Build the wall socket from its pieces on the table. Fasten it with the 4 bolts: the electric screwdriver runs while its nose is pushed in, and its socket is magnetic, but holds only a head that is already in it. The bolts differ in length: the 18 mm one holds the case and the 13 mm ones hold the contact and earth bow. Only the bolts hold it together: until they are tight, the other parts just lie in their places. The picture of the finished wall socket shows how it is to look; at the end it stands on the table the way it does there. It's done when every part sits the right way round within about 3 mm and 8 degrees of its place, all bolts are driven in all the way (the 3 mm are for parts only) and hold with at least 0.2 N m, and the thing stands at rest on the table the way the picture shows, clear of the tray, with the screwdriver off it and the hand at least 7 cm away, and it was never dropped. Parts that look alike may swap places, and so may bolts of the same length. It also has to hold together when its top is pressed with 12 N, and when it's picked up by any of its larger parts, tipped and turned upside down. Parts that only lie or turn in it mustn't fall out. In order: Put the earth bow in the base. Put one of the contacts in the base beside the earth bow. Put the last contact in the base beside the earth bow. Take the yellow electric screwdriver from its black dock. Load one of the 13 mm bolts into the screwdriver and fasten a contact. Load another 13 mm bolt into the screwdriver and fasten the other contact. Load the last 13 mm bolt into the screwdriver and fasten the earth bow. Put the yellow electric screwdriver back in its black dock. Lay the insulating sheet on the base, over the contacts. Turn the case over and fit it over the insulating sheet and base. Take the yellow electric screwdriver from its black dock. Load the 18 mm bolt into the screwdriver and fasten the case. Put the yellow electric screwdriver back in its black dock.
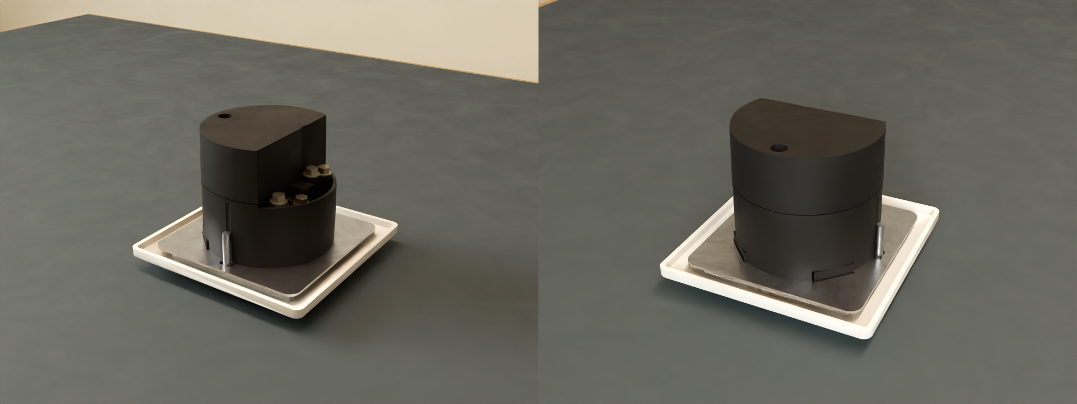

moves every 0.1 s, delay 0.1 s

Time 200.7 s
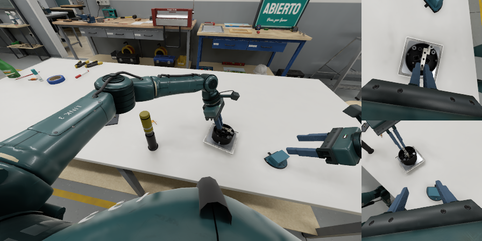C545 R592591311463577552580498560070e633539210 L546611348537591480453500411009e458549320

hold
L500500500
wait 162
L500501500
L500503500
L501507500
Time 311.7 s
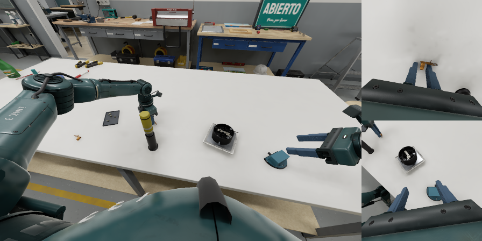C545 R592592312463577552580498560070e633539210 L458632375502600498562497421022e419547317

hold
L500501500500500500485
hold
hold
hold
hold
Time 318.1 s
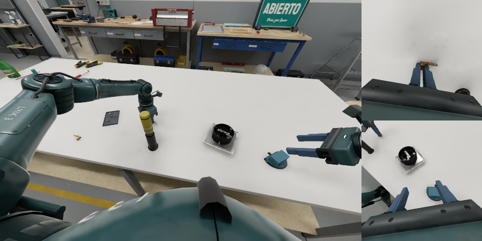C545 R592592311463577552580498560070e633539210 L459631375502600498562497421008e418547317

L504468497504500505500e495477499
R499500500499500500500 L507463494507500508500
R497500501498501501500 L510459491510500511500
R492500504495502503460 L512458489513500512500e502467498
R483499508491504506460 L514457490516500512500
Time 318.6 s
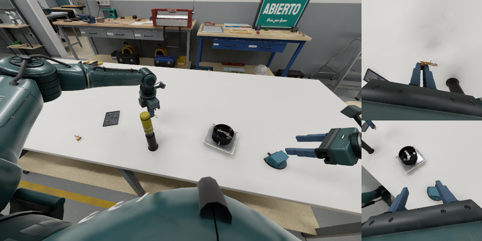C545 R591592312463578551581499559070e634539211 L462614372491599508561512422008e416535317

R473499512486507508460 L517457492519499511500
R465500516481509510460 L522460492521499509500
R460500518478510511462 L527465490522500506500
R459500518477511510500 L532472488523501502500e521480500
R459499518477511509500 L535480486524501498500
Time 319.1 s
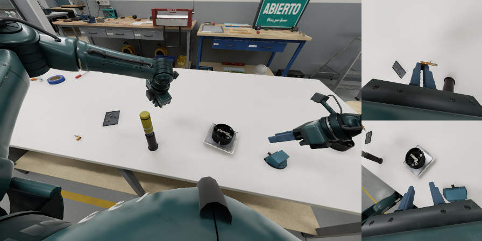C545 R576591319456583533585527545034e634544230 L472591367474587543556550434008e422520316

R457498519476511508500 L537487484524502494500
R457498519476511507500 L539496482522503491500
R458499517476512505500 L539507480518504488500
R461500516476512504500e473498548 L538516478515505486500e526515508
R462500517475511503500 L536522477511506485500
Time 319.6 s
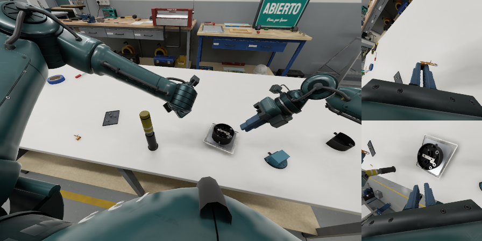C545 R553590329448585505585551508014e625547261 L492585358485564575561566456008e435518318

R463499518476511502500 L534525476508506484500
R462499518476511500500 L532526474505506482500
R464501516478510499500 L529523474503506482500e515526504
R467506511483508499500 L525520476502506484500
R474510506489505499500 L518515482502505489500
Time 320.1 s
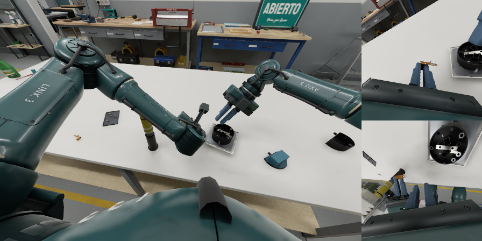C545 R533591338445580478582547467014e605547284 L510598345512553584575550458008e446532322

R481512502494503500500 L510510489501503493500
R488510499498501500500 L505504495
R493507498
R496504498500500500500
hold
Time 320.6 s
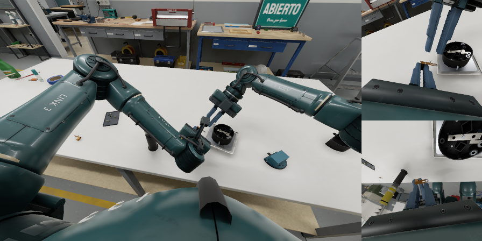C545 R524597339444578471580543458014e597550289 L516603340522549584579542455008e449538322

R500501500
hold
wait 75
R500501500
R499502499
R497505497500501501500
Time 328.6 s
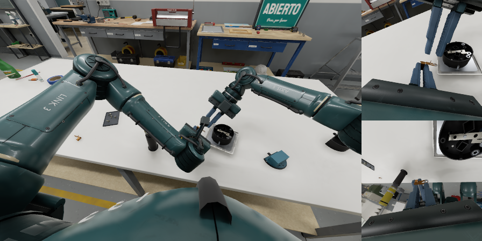C545 R523597339444578471580543458014e597550289 L516603340522549584579542455008e449538322

R495508496
R494508497
R493507497499500501500
R495506498 L500500500500500499500
R498504499500500500486
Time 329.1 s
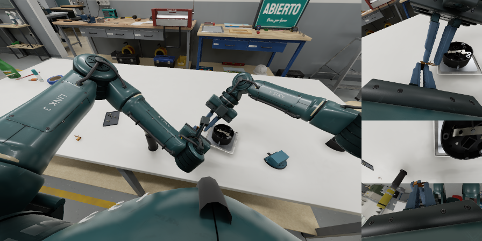C545 R521601337442576471579543457014e597553289 L516603340522549584579542455008e449538322

R499501500
hold
hold
hold
hold
L500500499500500500509
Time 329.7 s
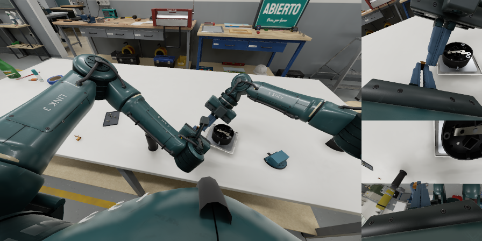C545 R520602337443577471579543457000e597553289 L516603340522549584579542455008e448538322

hold
hold
hold
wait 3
L500499499
L499498496
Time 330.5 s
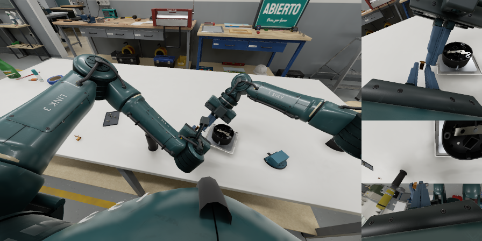C545 R520602337443577471579543457000e597553289 L516603339522549584579542455017e448538322

L497494490
R501500500 L494490486500500501505e501493500
R503500501501500499500 L490487489499498503500
R506501502503499497500 L486486496498496505500
R516503504506496492500 L479484511497494508500
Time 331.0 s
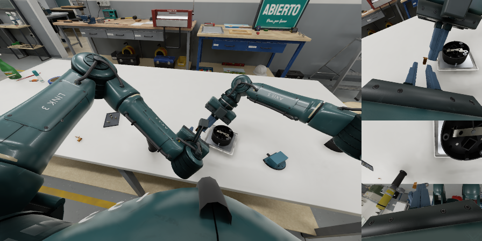C545 R521604337443578472580543458000e597554289 L512600335519551584578543456022e448537322

R526504508509494488500 L473482524495492511500
R536505512512492484500 L467481532494490513500e474474495
R543505515514490480500 L464482534493490513500
R545504516513489478500 L462483531491491512500
R541503516512489478500 L460483528490491511500e471481491
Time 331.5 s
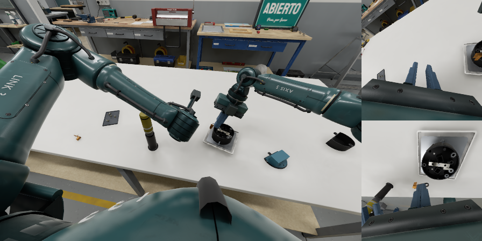C545 R539603343471594484594525477000e599546288 L496588348494561579574555463022e436524320

R536506513510490481500 L458485524489491510500
R529508510508491485500 L457485520488491508500
R519510506505494490500 L454490515487492506500e468491488
R508511503503497494500 L451496511487493504500
R502510501 L449500507486493502500
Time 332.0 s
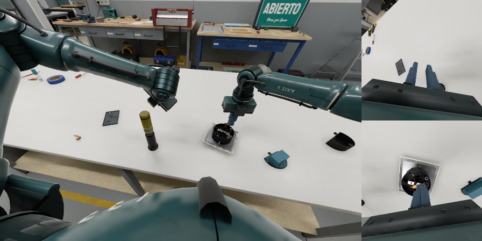C545 R554608348500600496600500494000e600540288 L472582359474575561572558461022e420517315

R500506501 L448504504486493501500
L449505500486494499500e465503481
L449505497487495498500
R500500499 L451506493487495496500
L452509490488495495500
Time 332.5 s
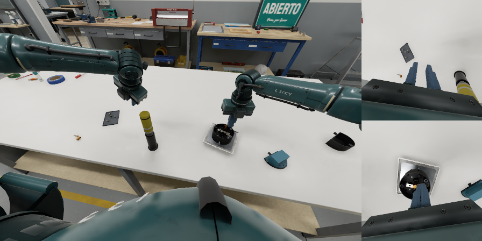C545 R554610349501600497600499494000e599541289 L444584359470588537577545455022e400519305

L452512490489495494500
L451514491489494494500
L451517492490494494500e476512475
L452519492491494494500
L453519492492494494500
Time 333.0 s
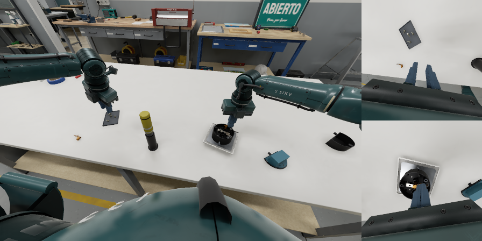C545 R554610348501600497600499494000e600542288 L418592354478596515586527456022e383526291

L455519491493494494500
L454518491494494493500
L453518490495493493500
L454519489497493493500
L456520490498493493500
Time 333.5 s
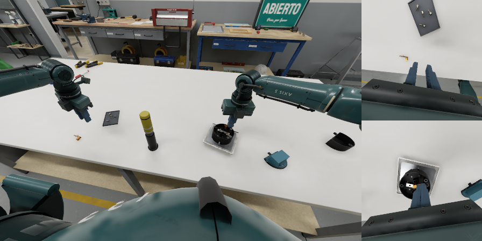C545 R554610348501600497600499494000e600542288 L393602349490599502593510464022e375534279

L459520491499493493500
L463519493499493494500
L472519496500495496500
L481517499500497497500
L490513499
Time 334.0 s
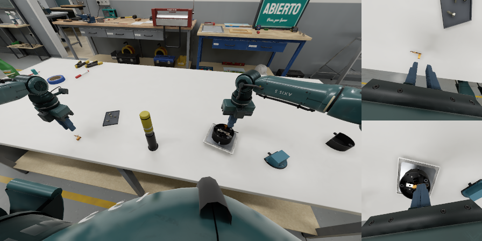C545 R554610348501600497600499494000e600542288 L374613345501600500597499475022e372538272

L497507500
L499503501
hold
L500500500
hold
hold
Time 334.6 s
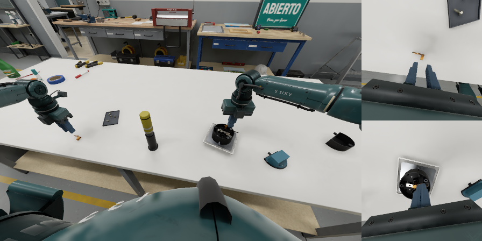C545 R554610348501600497600499494000e600542289 L372616345502600500597498475022e372539272

hold
hold
hold
hold
hold
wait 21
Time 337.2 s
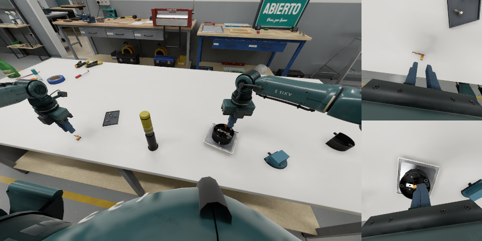C545 R554610348501600497600499494000e600542289 L372616345502600500597498475022e372539272

hold
hold
hold
hold
hold
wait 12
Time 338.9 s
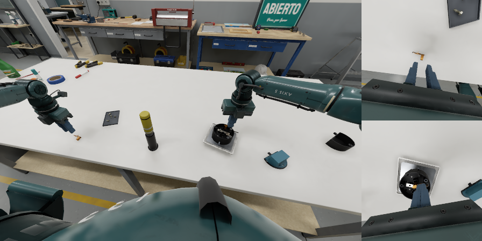C545 R554610348501600497600499494000e600542289 L372616345502600500597498475022e372539272

hold
hold
hold
hold
hold
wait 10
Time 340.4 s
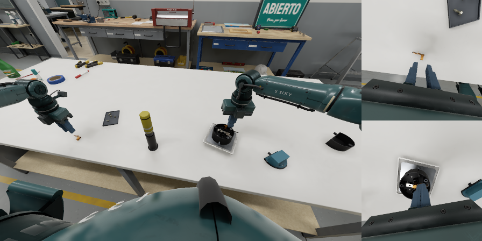C545 R554610348501600497600499494000e600542289 L372616345502600500597498475022e372539272

hold
hold
hold
hold
hold
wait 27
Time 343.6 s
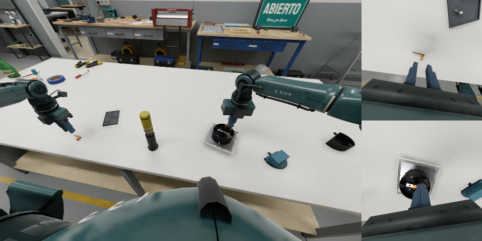C545 R554610348501600497600499494000e600542289 L372616345502600500597498475022e372539272

hold
hold
hold
hold
hold
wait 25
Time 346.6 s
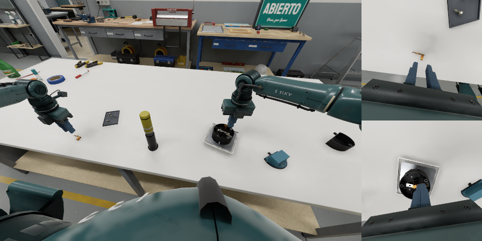C545 R554610348501600497600499494000e600542289 L372616345502600500597498475022e372539272

hold
hold
hold
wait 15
R500501500
R500503500500500501500
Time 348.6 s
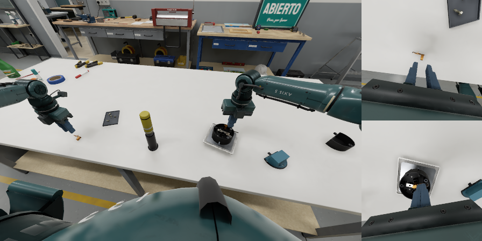C545 R554610348501600497600499494000e600542289 L372616345502600500597498475022e372539272

R499505501
R499506501
R499504500500499500500
hold
hold
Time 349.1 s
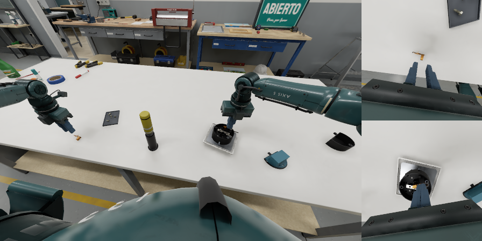C545 R554612349500600496600500495000e599543289 L372616345502600500597498475022e372539272

hold
hold
hold
hold
hold
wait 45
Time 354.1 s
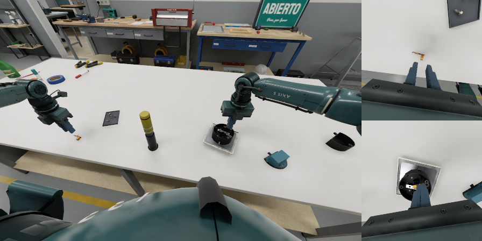C545 R554612349500600497600500495000e599543289 L372616345502600500597498475022e372539272

hold
hold
hold
hold
hold
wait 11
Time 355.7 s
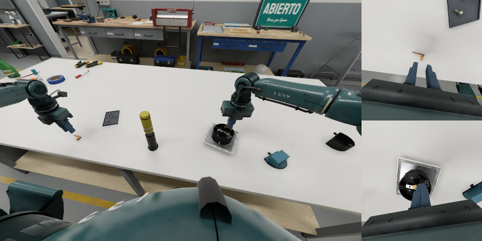C545 R554612349500600497600500495000e599543289 L372616345502600500597498475022e372539272

hold
hold
hold
hold
hold
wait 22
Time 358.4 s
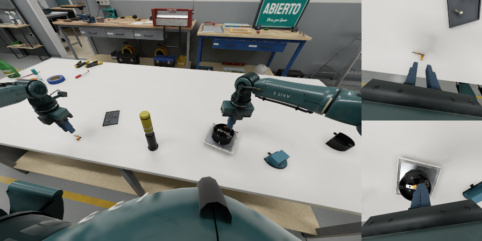C545 R554612349500600497600500495000e599543289 L372616345502600500597498475022e372539272

hold
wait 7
R500501500
R501503500
R501505500501500500500
R501507499
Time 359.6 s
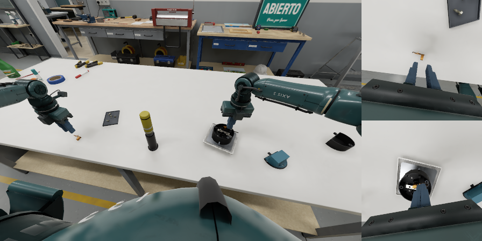C545 R554613349500600497600500495000e599543289 L372616345502600500597498475022e372539272

R500508499
R500506500
R500504501
hold
hold
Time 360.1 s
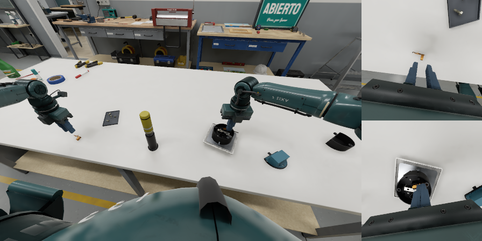C545 R555616349500600497600500495000e600545288 L372616345502600500597498475022e372539272

hold
hold
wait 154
R500501500500500500514
R500501500500500500508 L500502500
L500505501
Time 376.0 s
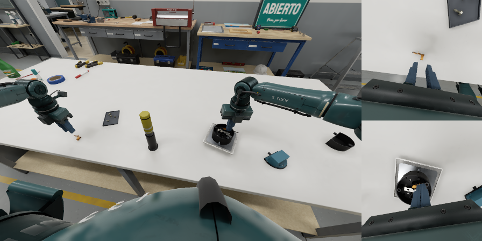C545 R555616349500600498600500495002e600545288 L372616345502600500597498475022e372539272

L500512501
L500519500
R500499500 L500524499
R500497500 L500525500500499500500
R500490500 L501522500
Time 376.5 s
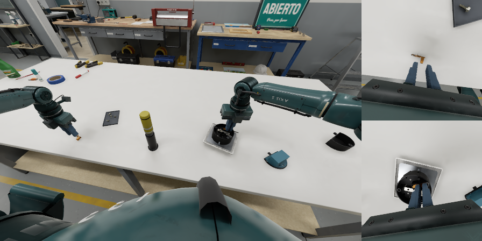C545 R554616348500600497600499495006e600544288 L372623345502600500597498476022e373540275

R501483500 L501518499
R501479500 L500512499
R501478500 L499507500
R500483500
R500490500
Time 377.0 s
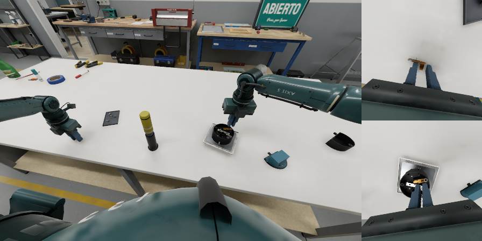C545 R555607348500600498600500495006e601541288 L372632345502600499597498476022e374541278

hold
R500499501
L500500500500500500485
hold
hold
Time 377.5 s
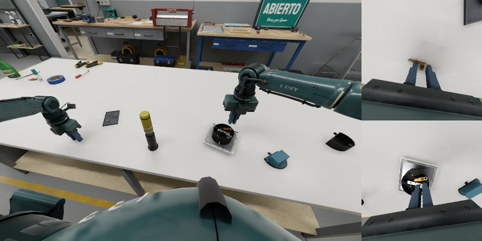C545 R555605349500600498600500495006e601539288 L372632345502600500597498476017e374541278

hold
hold
L500500500500500500497
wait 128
R497500500501499501500 L500498500
R493499501501497502508 L500496500
R483497501502492504500 L501489500500501499500
R472495502503487507500 L504482501500502499500
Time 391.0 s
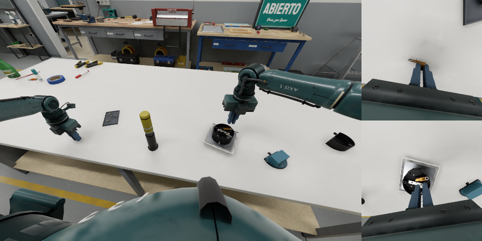C545 R553604349499600498600501497010e601540288 L372631345502600500597498476008e374541278

R460492502505482509500e492500505 L513478501499506497500
R452490502507478511500 L524478501498511495500e499498498
R448490502508476512500e489504506 L537482502497517492500
R448490501509476512500 L547487503497522490500e504501510
R448488502511477512500e488505507 L554490503498525488500
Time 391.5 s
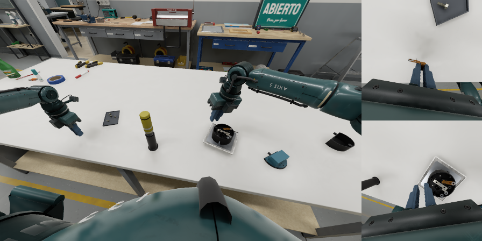C545 R532601349481598505593516532014e596542291 L382622346509599496592490461008e374540277

R449491501512478512500 L556493501498526487500e508503515
R449487504514478512500 L557490503499526485500
R450489504514478511500 L556490504500525485500
R451492505515479510500 L555493504501525485500
R452491505516480510500 L555492504502525484500
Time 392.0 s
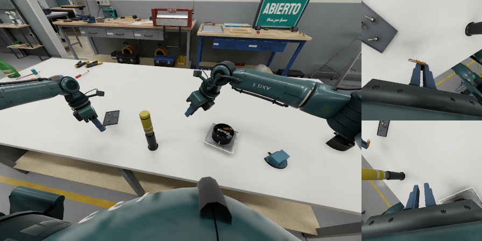C545 R503593350457589514566521572014e588544295 L413615348529594485558470425008e378539286

R457495504514484509500 L555490502503524483500
R462502504512488507500 L554489502505523483500e515501519
R471507503508492504500 L553489502506522483500
R478511502504496502500 L553489502507522482500
R487511501 L552490503507522481500
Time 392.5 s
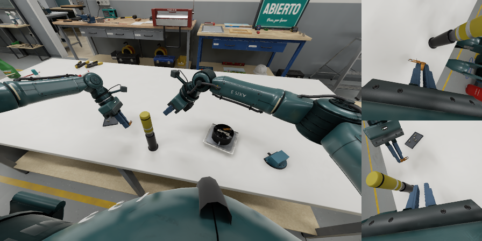C545 R482593352441579519542509590014e578551298 L443611349547584474509466406008e386541296

R494506501 L552488505508521481500e521508520
R498502501 L548489503508518483500
L541490502508514486500
R500499500 L528494501505509490500
L515498501503505494500
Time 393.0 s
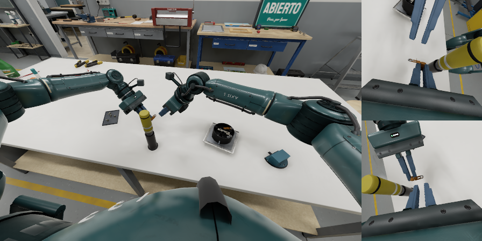C545 R478595353440578519541509591014e574552298 L469603350561571465467483407008e396544305

L506499500501502497500
hold
L500500500
hold
hold
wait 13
